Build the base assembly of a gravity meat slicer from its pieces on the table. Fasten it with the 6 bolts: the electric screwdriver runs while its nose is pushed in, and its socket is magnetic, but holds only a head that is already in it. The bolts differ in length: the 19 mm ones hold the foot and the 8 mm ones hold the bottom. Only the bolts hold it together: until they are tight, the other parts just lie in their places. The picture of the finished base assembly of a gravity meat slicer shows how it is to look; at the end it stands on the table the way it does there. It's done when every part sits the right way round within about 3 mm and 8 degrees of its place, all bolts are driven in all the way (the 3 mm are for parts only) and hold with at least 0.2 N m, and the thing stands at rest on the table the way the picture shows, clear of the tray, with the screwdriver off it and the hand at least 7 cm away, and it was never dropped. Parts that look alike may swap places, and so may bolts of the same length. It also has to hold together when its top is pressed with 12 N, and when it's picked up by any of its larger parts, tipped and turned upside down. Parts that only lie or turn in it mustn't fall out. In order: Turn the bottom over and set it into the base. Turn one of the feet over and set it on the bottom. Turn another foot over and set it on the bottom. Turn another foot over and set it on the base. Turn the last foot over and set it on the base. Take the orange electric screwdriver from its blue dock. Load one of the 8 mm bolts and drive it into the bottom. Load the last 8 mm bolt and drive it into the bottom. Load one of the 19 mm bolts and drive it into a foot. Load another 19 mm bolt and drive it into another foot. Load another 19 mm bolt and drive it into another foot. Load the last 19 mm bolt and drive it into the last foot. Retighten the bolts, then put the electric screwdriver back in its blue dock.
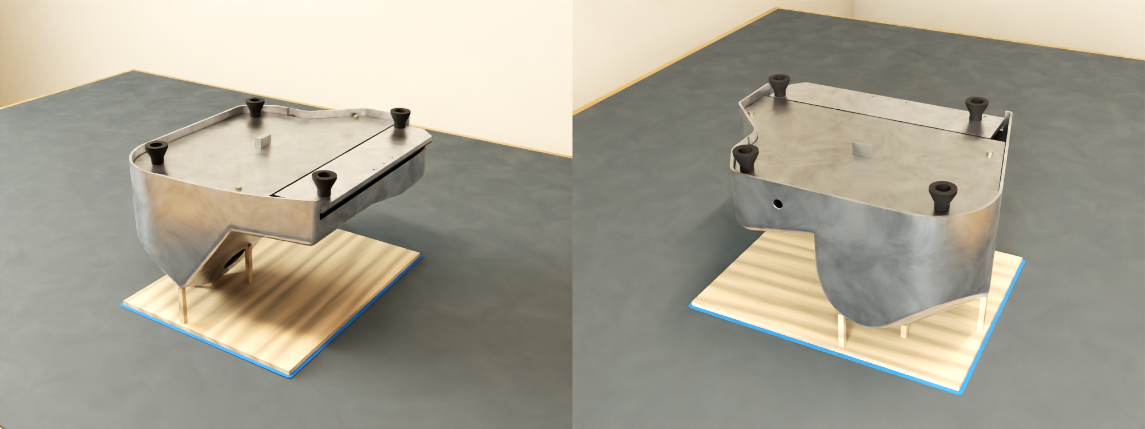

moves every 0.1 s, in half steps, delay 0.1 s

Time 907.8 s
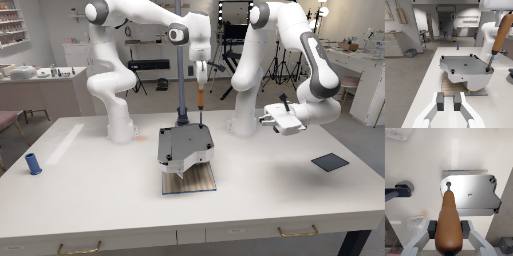C528 R507581498502600500508499400034e401509554 L562602451401511492492501600013e589514538

R500502500
hold
hold
hold
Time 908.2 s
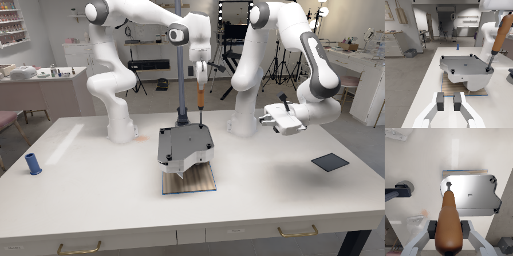C528 R507581498502600500508500400034e401509554 L562602451401511492492501600013e589514538

hold
hold
hold
hold
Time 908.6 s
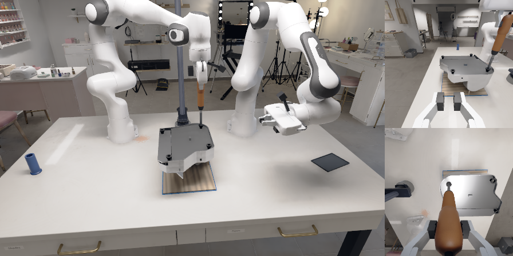C528 R507581498502600500508500400034e401509554 L562602451401511492492501600013e589514538

hold
hold
hold
hold
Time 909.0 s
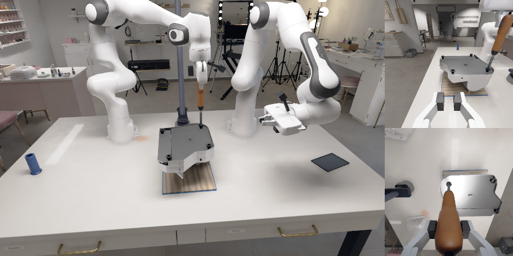C528 R507581498502600500508500400034e401509554 L562602451401511492492501600013e589514538

hold
hold
hold
hold
